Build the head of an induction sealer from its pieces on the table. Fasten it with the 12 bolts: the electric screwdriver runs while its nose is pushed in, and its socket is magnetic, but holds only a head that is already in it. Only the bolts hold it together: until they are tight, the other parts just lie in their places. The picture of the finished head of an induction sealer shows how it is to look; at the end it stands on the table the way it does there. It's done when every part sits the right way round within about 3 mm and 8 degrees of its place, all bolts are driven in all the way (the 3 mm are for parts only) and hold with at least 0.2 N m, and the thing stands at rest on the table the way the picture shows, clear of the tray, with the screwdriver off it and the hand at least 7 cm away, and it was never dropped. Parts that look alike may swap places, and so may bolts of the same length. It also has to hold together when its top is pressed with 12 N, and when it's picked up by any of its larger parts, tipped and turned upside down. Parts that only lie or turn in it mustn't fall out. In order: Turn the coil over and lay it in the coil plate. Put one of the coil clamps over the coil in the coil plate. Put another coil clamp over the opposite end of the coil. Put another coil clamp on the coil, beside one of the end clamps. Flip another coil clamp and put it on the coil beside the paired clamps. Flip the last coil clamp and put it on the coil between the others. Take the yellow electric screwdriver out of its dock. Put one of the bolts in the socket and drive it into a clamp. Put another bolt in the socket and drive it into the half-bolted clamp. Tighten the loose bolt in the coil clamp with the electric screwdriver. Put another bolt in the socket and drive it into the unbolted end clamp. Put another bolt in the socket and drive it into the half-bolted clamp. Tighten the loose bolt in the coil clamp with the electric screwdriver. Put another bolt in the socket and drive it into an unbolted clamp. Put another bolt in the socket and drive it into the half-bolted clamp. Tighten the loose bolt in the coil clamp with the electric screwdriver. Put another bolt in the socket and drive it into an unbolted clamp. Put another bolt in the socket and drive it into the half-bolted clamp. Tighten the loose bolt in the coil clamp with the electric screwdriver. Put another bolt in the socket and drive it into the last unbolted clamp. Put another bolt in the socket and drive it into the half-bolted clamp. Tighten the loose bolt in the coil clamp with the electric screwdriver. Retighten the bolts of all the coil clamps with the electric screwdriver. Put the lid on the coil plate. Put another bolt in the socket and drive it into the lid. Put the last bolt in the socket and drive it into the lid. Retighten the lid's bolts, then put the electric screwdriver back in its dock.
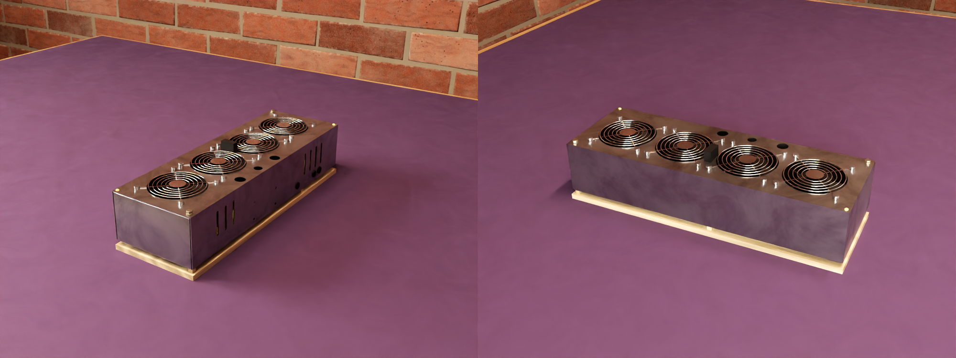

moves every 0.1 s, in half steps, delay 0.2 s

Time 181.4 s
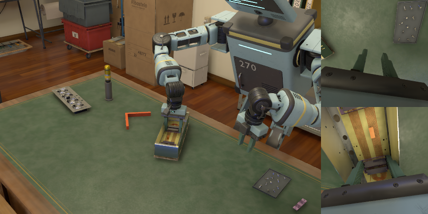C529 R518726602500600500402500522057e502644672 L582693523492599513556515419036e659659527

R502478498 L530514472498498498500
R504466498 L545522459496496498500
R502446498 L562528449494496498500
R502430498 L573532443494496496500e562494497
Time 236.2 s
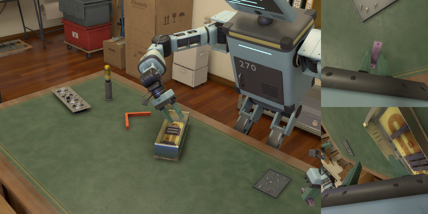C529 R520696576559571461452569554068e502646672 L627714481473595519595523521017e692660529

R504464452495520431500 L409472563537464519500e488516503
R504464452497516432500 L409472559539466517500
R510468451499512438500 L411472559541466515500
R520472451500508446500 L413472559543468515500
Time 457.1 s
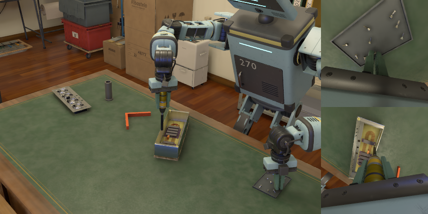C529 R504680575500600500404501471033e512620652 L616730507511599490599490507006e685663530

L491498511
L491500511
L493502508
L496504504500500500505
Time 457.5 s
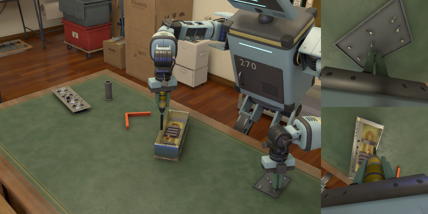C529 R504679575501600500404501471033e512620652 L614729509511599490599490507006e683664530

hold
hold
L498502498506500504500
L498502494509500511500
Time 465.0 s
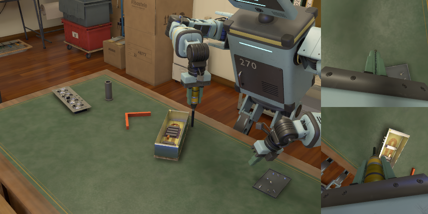C529 R541668567500600500404500471033e521612641 L588716534454583533584527548002e689668533

R565482489 L414466578557474535500
R543504493 L414466580560478533500
R522516496 L418466574558482531500
R508512499 L431470567552486526500
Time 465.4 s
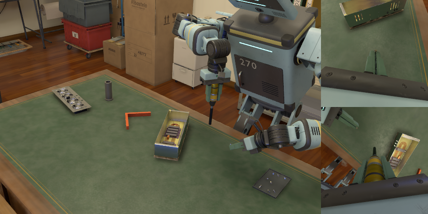C529 R556665564500600500405500470033e527610636 L572709549432554549567521571002e686677538

R502502500 L446474552545490520500e469548538
L463482535531494514500
L478490520517498509500
hold
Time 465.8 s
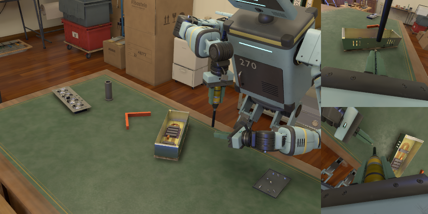C529 R557667564500600500405500470033e528611635 L559703562420522556558503581002e679690547

hold
hold
hold
hold
hold
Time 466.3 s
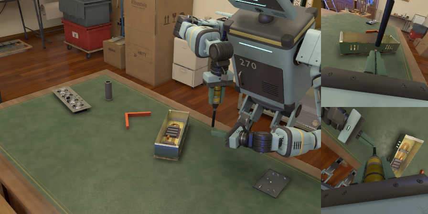C529 R557667564500600500405500470033e528611635 L557702564420517557558500582002e677692549

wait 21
R500504500e502496500
R500512498 Le502500500
R502514496e502504496
R502516500
R502498498
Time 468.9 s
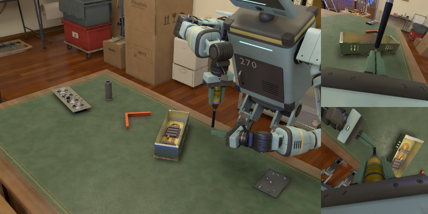C529 R557669563500600500405500470033e528612634 L557703564420518557558500582002e677693549

R504504498
R502504500
R502502502
R498500504
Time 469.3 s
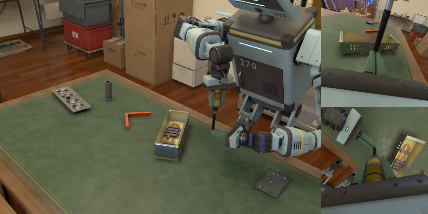C529 R558670563500600501405500470033e529612634 L557703564420518557558500582002e677692549

R494500504
R494500500
R498502496
R502502494
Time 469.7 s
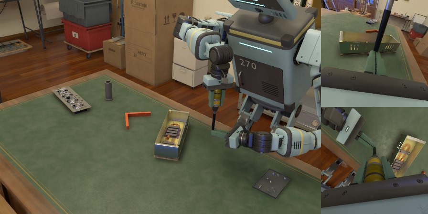C529 R558670564501600500405501470033e528612635 L557703564420518557558500582002e677692549

R504500498
R502502500
R498504502
R498508502
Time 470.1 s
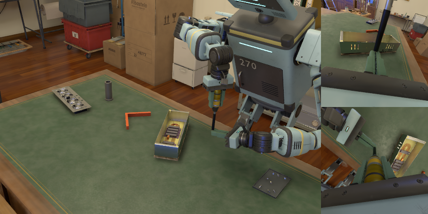C529 R558670563500600501405500470033e529612634 L557703563420518557558500582002e677692549

R500510500
R500510500
R502510500
hold
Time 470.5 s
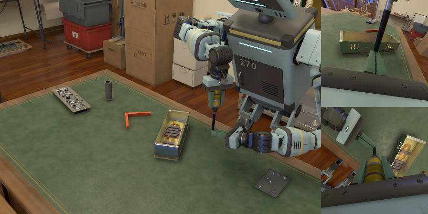C529 R558671563501600501405501470033e528612634 L557703564420518557558500582002e677692549

hold
R500502500
R500500500
R500498500
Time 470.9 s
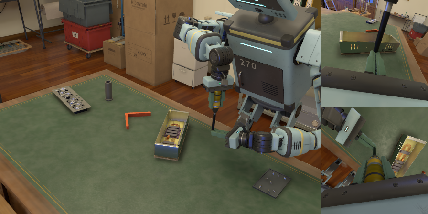C529 R558671563500600500405500470033e528612634 L557703564420518557558500582002e677692549

R500496500
hold
hold
hold
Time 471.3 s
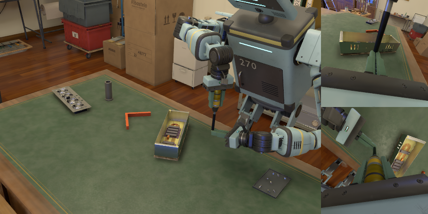C529 R558671563500600500405500470033e528612634 L557702564420518557558500582001e677692549

hold
hold
hold
hold
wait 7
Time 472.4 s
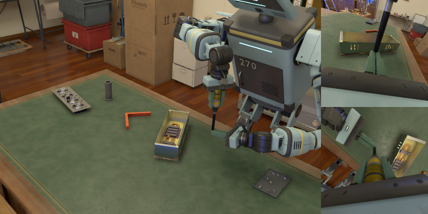C529 R558671563500600500405500470033e528612634 L557702564420518557558500582001e677692549

hold
hold
hold
L500500500500500500514
L500500500500500500511
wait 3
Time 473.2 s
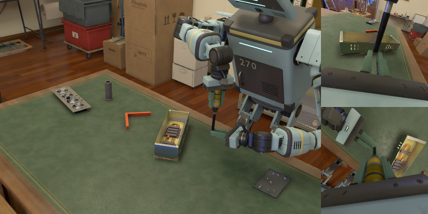C529 R558671563500600500405500470033e528612634 L557702564420518557558500582012e677692549

hold
R500496500
R500492500
R500486500
R500480500
R500478500
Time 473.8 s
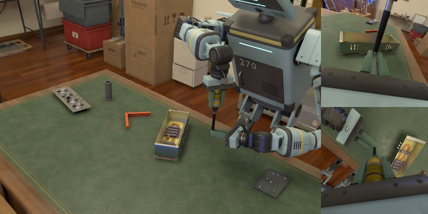C529 R558670563500600500405500470033e528612634 L557702564420518557558500582012e677692549

R502484500
hold
hold
hold
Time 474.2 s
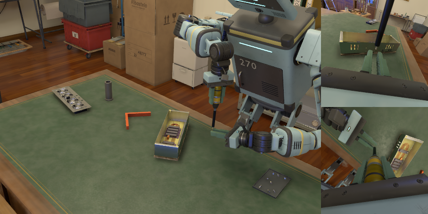C529 R558667563500600500405500470033e529610634 L557702564420518557558500582012e677692549

hold
hold
hold
hold
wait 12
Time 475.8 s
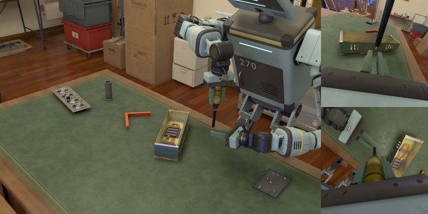C529 R558667563500600500405500470033e529610634 L557702564420518557558500582012e677692549

hold
hold
hold
hold
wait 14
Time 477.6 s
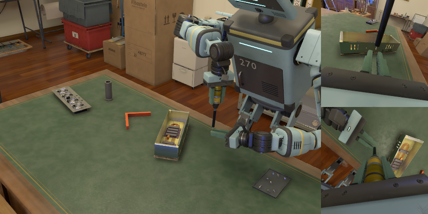C529 R558667563500600500405500470033e529610634 L557702564420518557558500582012e677692549

hold
hold
hold
hold
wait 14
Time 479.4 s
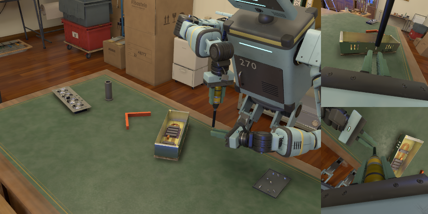C529 R558667563500600500405500470033e529610634 L557702564420518557558500582012e677692549

hold
hold
hold
hold
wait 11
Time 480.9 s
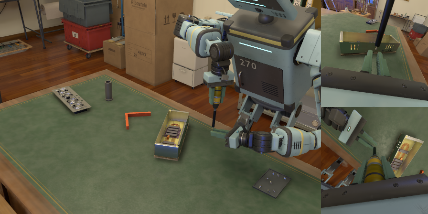C529 R558667563500600500405500470033e529610634 L557702564420518557558500582012e677692549

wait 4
R496500502 L502500500498500500497
R486504503 L504502494492500501506
R469508506 L509506487480500500500
R445512512 L518510475464502501500
R421518516 L525516464450504500500
R402522516 L534522454438508499500
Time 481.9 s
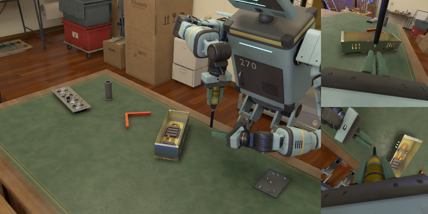C529 R553668564500600500405500470033e525612637 L559703562420523555558510581008e679690547

R396526518 L538524447430512497500
R398526520 L540526445428516494500
R410528521 L540524445428522492500
R432534517 L540522445431526491500
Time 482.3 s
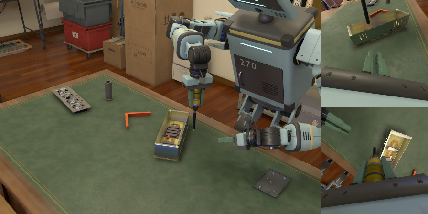C529 R535673568501600500405501470033e519615643 L565707553422544545562541567008e684684542

R457542513e487516513 L540522445431528489500
R479552506 L541524443433532485500
R492550503 L543522441437534481500
R498530502 L545522441440538477500
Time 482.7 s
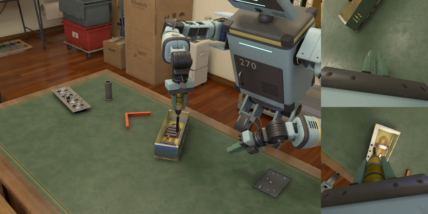C529 R520681572501600500405501470033e514620648 L573712541432568528573563526008e687675537

L547520441442540475500
R500496500 L545518441444542474500e493468481
L545516441448544470500
L545516441452546466500
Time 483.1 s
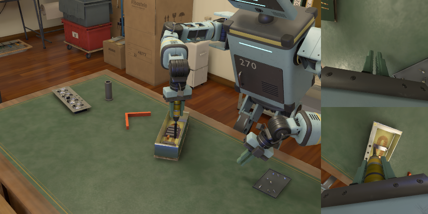C529 R519688572500600500405500470033e513623648 L584718526451587506582548470008e687667532

L545516443457546465500
L540514451465540465500
L533512460472532470500
L522508474482522479500
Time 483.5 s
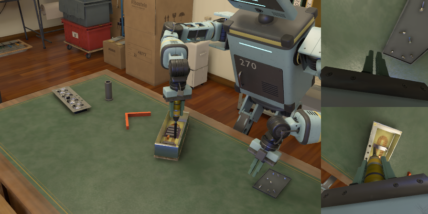C529 R519688572500600500405500470033e513623648 L593722514473595487572511432008e684663530

L513504485489514487500
L507500492
hold
hold
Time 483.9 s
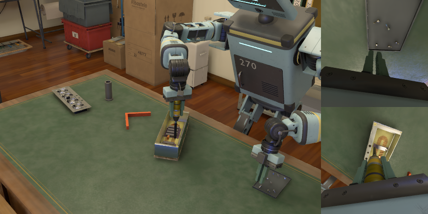C529 R519688572500600500405500470033e513623648 L597723508483596478561493421008e683662529

hold
hold
hold
hold
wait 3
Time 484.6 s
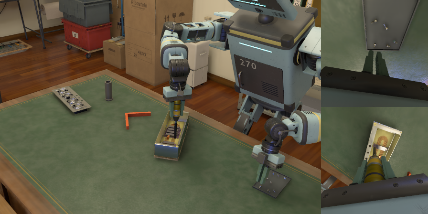C529 R519688572500600500405500470033e513623648 L598723508483596478561493421008e683662529

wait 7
R500504500
R502514498
R502522498
R502528496
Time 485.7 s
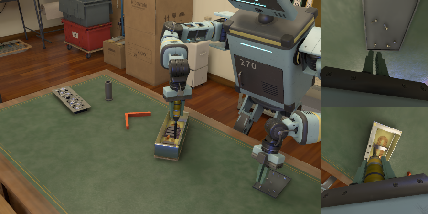C529 R519689572500600500405500470033e514624648 L598723508483596478561493421008e683662529

R502528498500502500500
R502520500
R502510500 L500500500
hold
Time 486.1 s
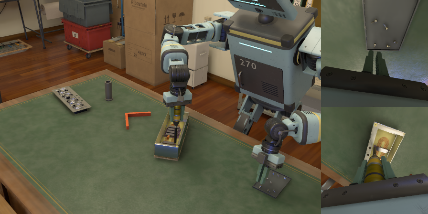C529 R519695572500600500404500471033e514627647 L598723508483596478561493421008e683662529

hold
hold
hold
hold
hold
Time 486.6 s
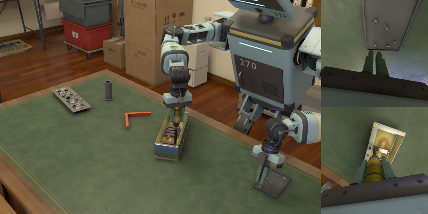C529 R519695572500600500404500471033e514627647 L598723508483596478561493421008e683662529

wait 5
R500502502
R500500504
R502502506
R503502508
R502500502
R502496496
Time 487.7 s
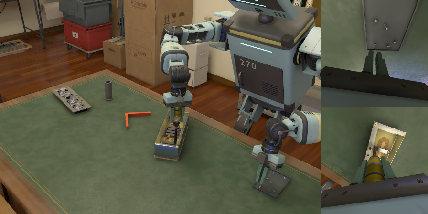C529 R519695572500600500404500471033e513627648 L598723508483596478561493421008e683662529

R501498492
R499498492
R494498494
R494498498
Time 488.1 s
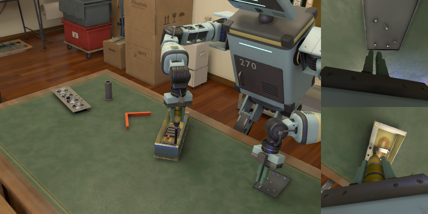C529 R519695572500600500404500471033e514627647 L598723508483596478561493421008e683662529

R496498502
R496498504
R499498508
R503498508
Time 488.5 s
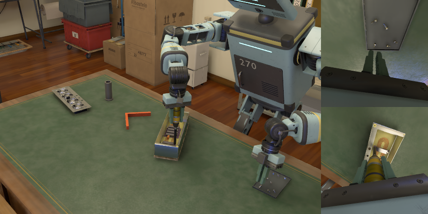C529 R518695571500600500404500471033e514627647 L598723508483596478561493421008e683662529

R504498502
R502498498
R502502496
hold
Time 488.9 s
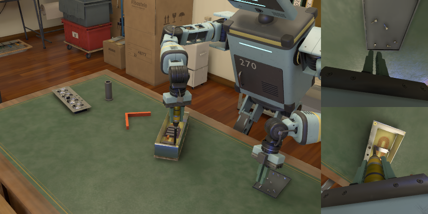C529 R519695572500600500404500471033e513627648 L598723508483596478561493421008e683662529

hold
hold
hold
hold
